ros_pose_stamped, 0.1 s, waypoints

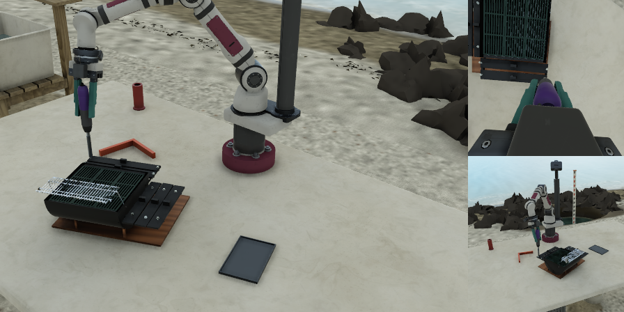R 418 -249 236, 24 10 -97, 43 -90 2, 29. Camera 1178 902 839, -68 -55 -49, -64 77 1
pose: {position: {x: 0.4180, y: -0.2490, z: 0.2363}, orientation: {x: -0.967, y: -0.219, z: -0.130, w: 0.021}}
gripper: {position: 0.0293}

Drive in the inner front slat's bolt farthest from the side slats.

pose: {position: {x: 0.4179, y: -0.2488, z: 0.2354}, orientation: {x: -0.967, y: -0.218, z: -0.127, w: 0.029}}
gripper: {position: 0.0002}
